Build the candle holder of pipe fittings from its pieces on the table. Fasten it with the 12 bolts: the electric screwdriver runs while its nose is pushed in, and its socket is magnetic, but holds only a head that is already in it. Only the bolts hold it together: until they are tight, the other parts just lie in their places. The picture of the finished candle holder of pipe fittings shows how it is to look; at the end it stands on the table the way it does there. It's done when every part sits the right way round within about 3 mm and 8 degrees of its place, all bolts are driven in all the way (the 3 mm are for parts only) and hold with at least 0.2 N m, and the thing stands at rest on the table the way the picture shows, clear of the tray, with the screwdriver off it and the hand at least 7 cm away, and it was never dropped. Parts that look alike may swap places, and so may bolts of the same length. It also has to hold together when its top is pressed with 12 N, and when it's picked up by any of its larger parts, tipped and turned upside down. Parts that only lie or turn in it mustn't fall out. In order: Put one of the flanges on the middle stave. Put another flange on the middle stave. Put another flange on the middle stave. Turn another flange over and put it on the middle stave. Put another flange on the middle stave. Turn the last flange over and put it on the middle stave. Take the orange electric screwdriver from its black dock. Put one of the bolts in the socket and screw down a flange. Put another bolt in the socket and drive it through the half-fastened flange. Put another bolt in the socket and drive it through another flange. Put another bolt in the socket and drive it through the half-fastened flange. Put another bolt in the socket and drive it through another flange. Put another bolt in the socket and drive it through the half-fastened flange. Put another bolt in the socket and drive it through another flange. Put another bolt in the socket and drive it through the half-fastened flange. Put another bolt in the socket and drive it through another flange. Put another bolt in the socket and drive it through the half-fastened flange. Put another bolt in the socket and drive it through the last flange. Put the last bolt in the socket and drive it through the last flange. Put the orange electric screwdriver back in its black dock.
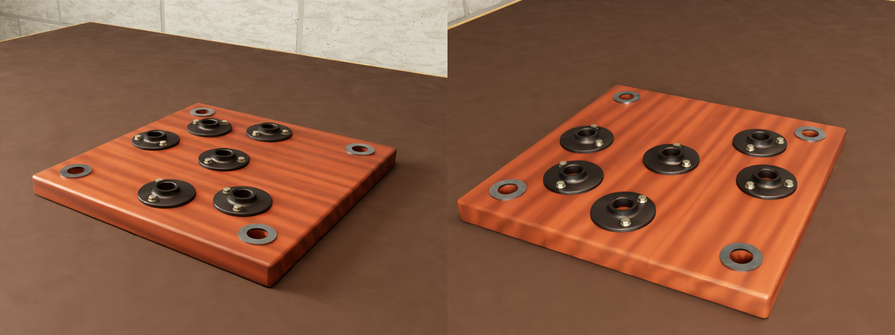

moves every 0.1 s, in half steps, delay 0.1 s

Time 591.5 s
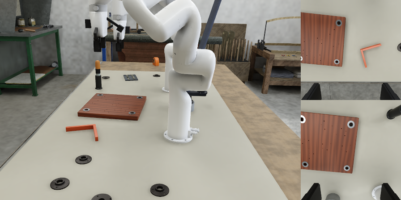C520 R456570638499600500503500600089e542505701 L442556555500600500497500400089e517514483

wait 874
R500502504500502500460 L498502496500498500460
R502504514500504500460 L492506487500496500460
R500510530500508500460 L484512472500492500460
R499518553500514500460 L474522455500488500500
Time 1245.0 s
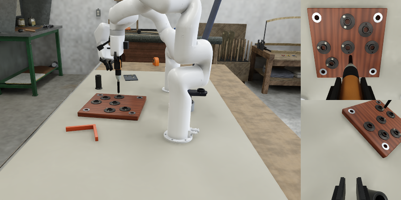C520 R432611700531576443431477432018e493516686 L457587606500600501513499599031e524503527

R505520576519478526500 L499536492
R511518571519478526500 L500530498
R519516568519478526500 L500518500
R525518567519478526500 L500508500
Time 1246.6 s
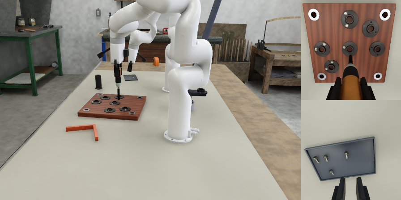C520 R463627756481598500502500400018e529504696 L457595605500600500513500599031e523503527

R509544505
R504538500
R500526502
hold
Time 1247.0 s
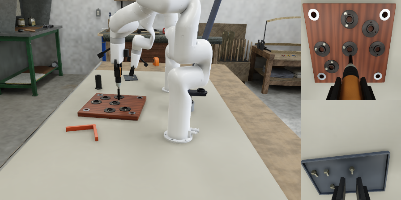C520 R465636757479598501505502400018e517505694 L457595605500600500513500599031e523503528

R500502500
hold
hold
hold
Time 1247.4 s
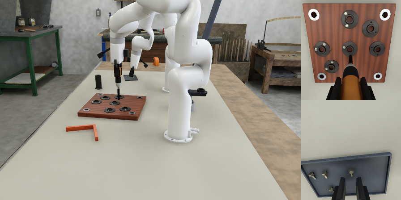C520 R465637757479598502505503400018e515506694 L457595605500600500513500599031e523503527

hold
hold
hold
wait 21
Re489502489
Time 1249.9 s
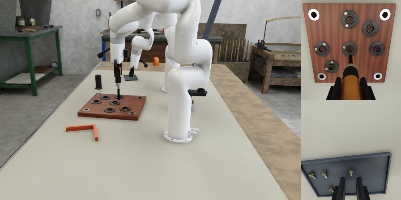C520 R464637757479598502505503400018e515506694 L457595605500600500513500599031e523503528

Re477506477
Re468508468
Re459514461
Re454518453
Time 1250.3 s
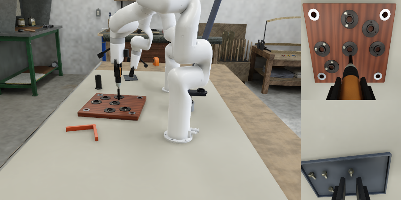C520 R465637757479598501505503400018e510507690 L457595605500600500513500599031e523503528

Re449524448
Re463520462
hold
hold
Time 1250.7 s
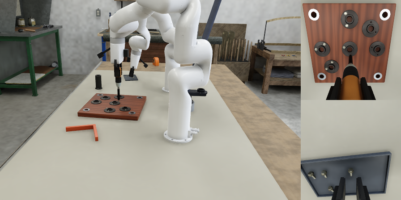C520 R465637757479598502505503400018e501511680 L457595605500600500513500599031e523503528

R500500500
hold
R500500500
hold
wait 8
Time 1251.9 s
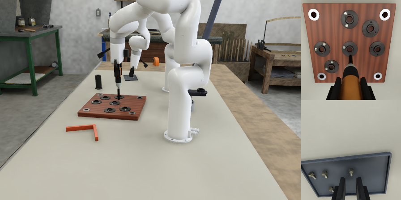C520 R464637757479598502505503400018e501511680 L457595605500600500513500599031e523503528

hold
hold
hold
hold
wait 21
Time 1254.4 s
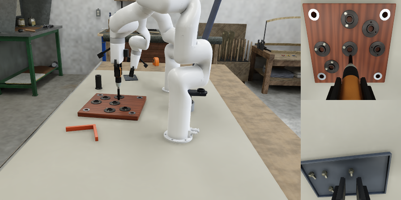C520 R464637757479598502505503400018e501511680 L457595605500600500513500599031e523503528

hold
hold
hold
hold
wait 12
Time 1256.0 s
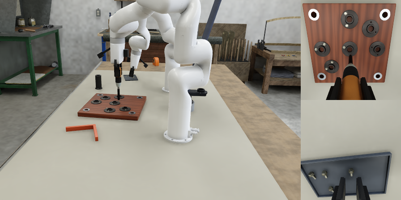C520 R464637757479598502505503400018e501511680 L457595605500600500513500599031e523503528

hold
hold
hold
hold
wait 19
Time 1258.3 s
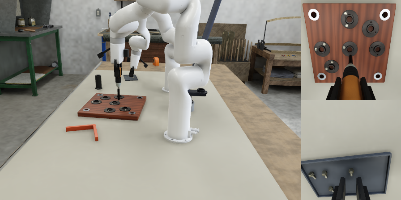C520 R464637757479598502505503400018e501511680 L457595605500600500513500599031e523503528

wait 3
R500502500 L500500500
R500506500498496500500 L500502500
R500510500496494499500 L500506502
R500510500
R500508500498498500490 L502504500
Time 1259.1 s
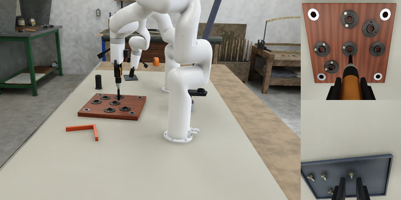C520 R465638757479598499507501400018e500512681 L456596605500600500513500599031e523503528

L500502500
L500504500
R500502498 L500504500
R500504500
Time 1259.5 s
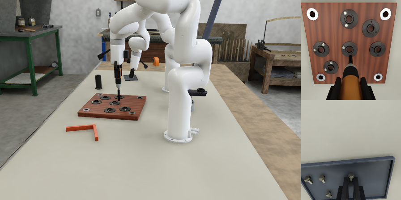C520 R465639757479598498508500400006e499513682 L457597605500600500513500599031e523503528

hold
hold
hold
R500502500500500500495
hold
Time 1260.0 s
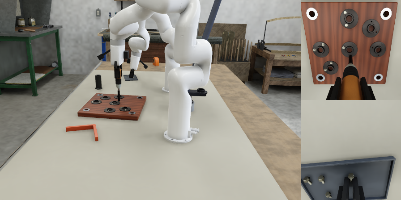C520 R465639757479598498508500400006e498513682 L457598605500600500513500599031e523503528

hold
R502496500
hold
R500504500
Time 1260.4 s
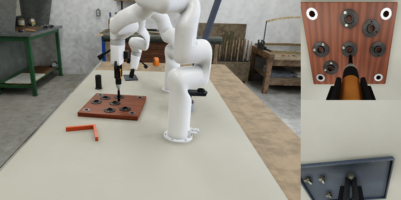C520 R465639757479598498508500400003e499513682 L457598605500600500513500599031e523503528

hold
hold
R500502500
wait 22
R500492500 L500504500
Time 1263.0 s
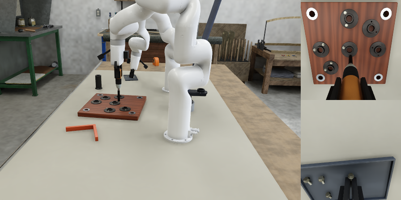C520 R465639757479598498508500400003e498513682 L457598605500600500513500599031e523503528

R500480500 L498510500
R497458494500504498500e531486476 L500512500
R496440480495506493500 L502510500
R491444459490512485500 L504514498
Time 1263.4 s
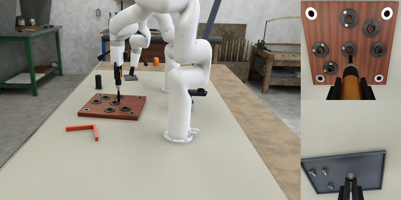C520 R464633756480598498506500400003e502511680 L456599605500600500513500599031e522504529

R492458435485520480500 L503514496
R490472421483522476500 L503514496
R493482424481524474500e487526443 L502514498
R490488421481524474500
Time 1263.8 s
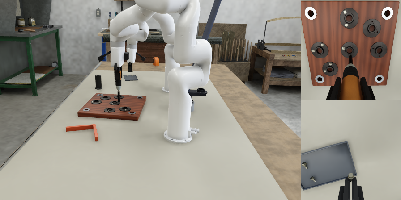C520 R463625742494599490491490401003e505513664 L457600605500600501513500599031e523503529

R488490419481524474500
R488490417481524474500 L504512498
R489488415481524474500
R489486415481524474500 L504512498
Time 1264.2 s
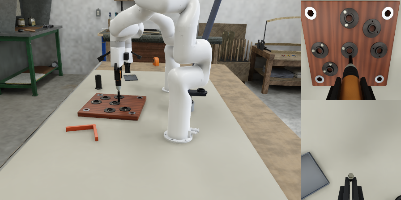C520 R460622724509597476469480407003e504517656 L457600605500600500513500599031e522504529

R488486419483524474500e493508491
R488486417481524474500 L502514498
R490486417481524474500
R490486421481524476500
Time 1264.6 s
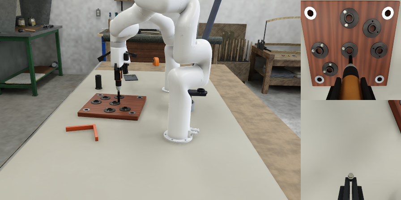C520 R457619706521590461449476417003e504518654 L457600605500600500513500599031e522504529

R490484417481524476500e492504501
R490484421481524474500 L504514498
R490486421481524474500
R490488421481524474500
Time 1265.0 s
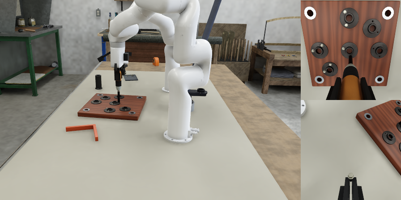C520 R455616688528579445431477432003e503519654 L457600605500600500513500599031e522504529

R488488421483524476500e492504501 L504514498
R488488419481524476500
R488488417481524476500
R486488419483526476500e498504496
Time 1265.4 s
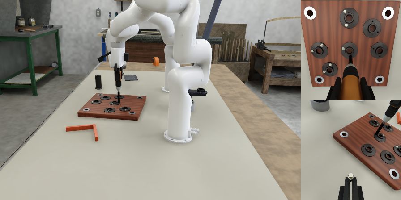C520 R453614671531565430416483448003e501519655 L457601605500600500513500599031e522504529

R488490417483526476500 L504514498
R488490423481524476500
R487488427481524478500e501502496
R488488439486520482500 L502514498
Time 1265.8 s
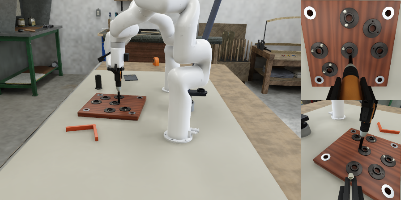C520 R449611653527550417406494466003e501519654 L457601605500600500513500599031e522504529

R492488453490514487500
R493486475495510493500 L504514498
R499486490498504496500 L504514498500502500500
R500490500
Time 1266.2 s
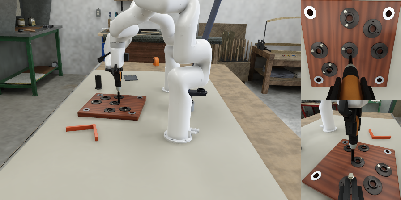C520 R448608644523542412403501475003e503519653 L457601605500600501513499599031e522504529

R500496500
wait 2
L502508500
L502500500
L500494500
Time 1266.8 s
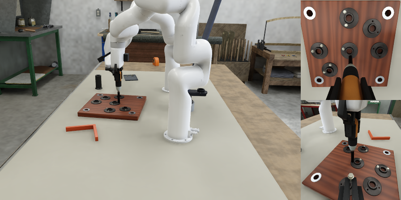C520 R448607644523542412403501475003e504518654 L457601605500600500513500599031e522504529

L500492500
L500484500
L500474502
L498468502
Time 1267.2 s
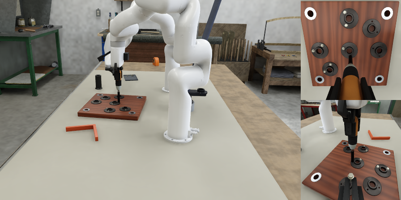C520 R448607644523542412403501475003e504518654 L457599605500600501513499599031e523503528

L500474500
L500476500
L500480502
L500490502
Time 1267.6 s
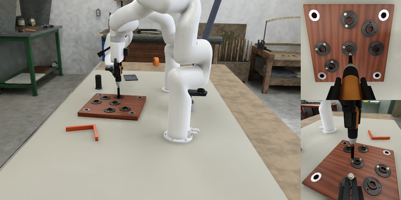C520 R448607644523542412403501475003e504518654 L457593605500600501513499599031e523503527

hold
hold
L500498500
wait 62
L500492500
L498482498
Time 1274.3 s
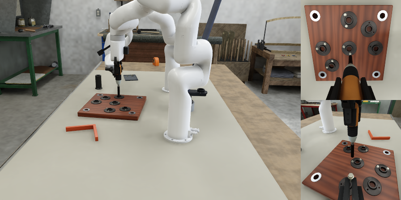C520 R448607644523542412403501475003e504518654 L457592606500600500513500599031e524503527

L497464506500502500500
L496446519500504500500
L495436537500510500500
L489432556500516500500
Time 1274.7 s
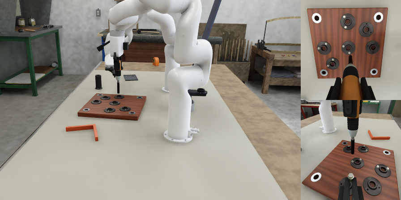C520 R448607644523542412403501475003e504518654 L456585607500600501515499599031e524503527

L486432568500520500500
L486434578500522500500
L486440578500522500500
L487444576500522500500e475526572
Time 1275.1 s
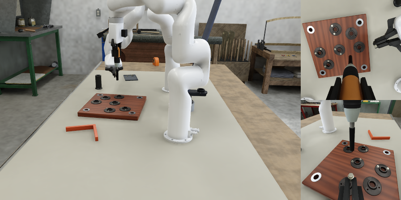C520 R448607644523542412403501475003e504518654 L453570621500600501529499596031e519505537

L484452568502518500500
L488472562500514502500
L490494546500510502500
L494506529
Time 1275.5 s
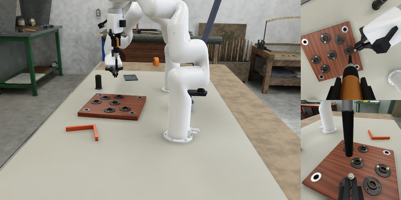C520 R448607644523542412403501475003e504518654 L451561636500600501542500591031e513511552

L492508513
hold
L500500502
hold
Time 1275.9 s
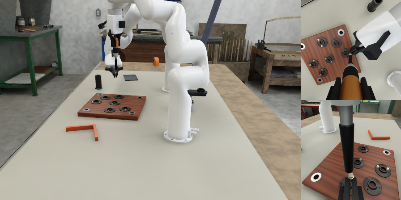C520 R448607644523542412403501475003e504518654 L450563641500600501544499590031e512514555

hold
hold
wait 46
R502496500
R504492500498498498500
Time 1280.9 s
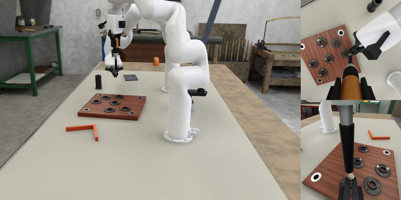C520 R448607644523542412403501475003e504518654 L450562641500600501544499590031e512513555

R504490500
R502490500498498498500
R500490500
R500490500
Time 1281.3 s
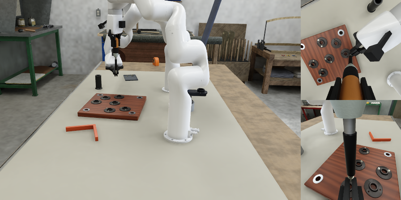C520 R449605644524540412403502474003e504517655 L450562641500600501544499590031e512513555

hold
R500494500
R500494500
R500494500
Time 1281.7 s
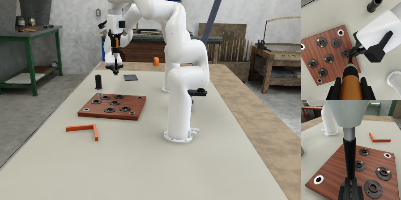C520 R449603644525540412403502474003e505517655 L450562641500600501544499590031e512513555

hold
hold
hold
hold
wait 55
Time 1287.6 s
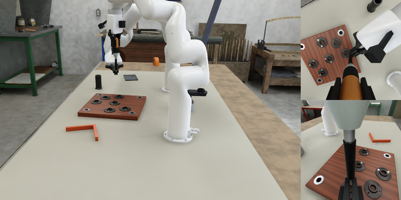C520 R449603644525540412404502474003e505516656 L450562641500600501544499590031e512513555

R500498500498500500514
R500500500500500500505
hold
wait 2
R499500508e492506497
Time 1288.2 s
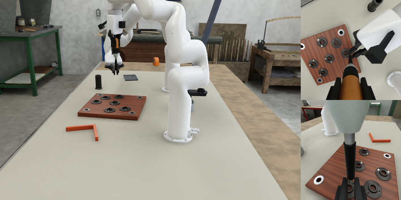C520 R448603644525540412404501474011e505516656 L450563641500600501544499590031e512513555

R495500521
R491502543500498502500 L498492498
R492504565505494505500 L491486495
R498508579510488513500e469512512 L480500486
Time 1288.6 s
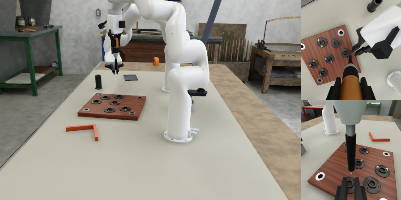C520 R447603649525541412404501473011e502518656 L450562640500600501544499590031e512513555

R502514584515482520500 L467530476
R510518583517478524500 L455556465
R512518581517478524500e492502503 L451562462500500498500
R512516581519476526500 L449566460
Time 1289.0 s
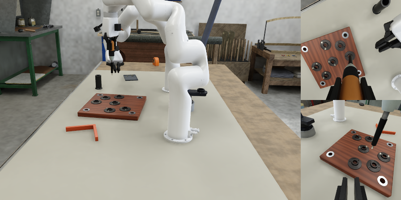C520 R448606667528552420408491462011e498519659 L443568636500600501544499590031e510513554

R514516577519476526500 L451566464
R512514579519476526500e504496501 L460562471
R512516577519478524500 L471554479
R509518575519478524500 L485546490
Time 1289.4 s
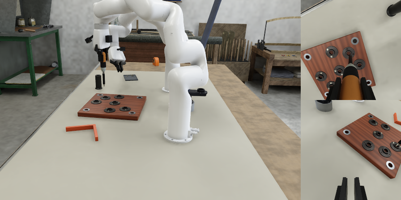C520 R451609685530568433419481445011e497519660 L432582628501600501544499590031e508514553

R512518577519476526500e507498495 L491544495
R512516577519476526500 L498540496
R510516577519478526500 L500530500
R510514581519478526500 L500516500
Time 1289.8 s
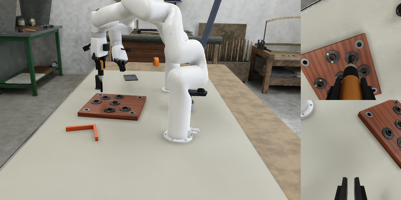C520 R454613702526582448434476429011e499518660 L430593626501600501544499590031e506515554

R508514578519478526500e507498495
R508516578519478526500
R509518575519476526500
R509516575519478526500
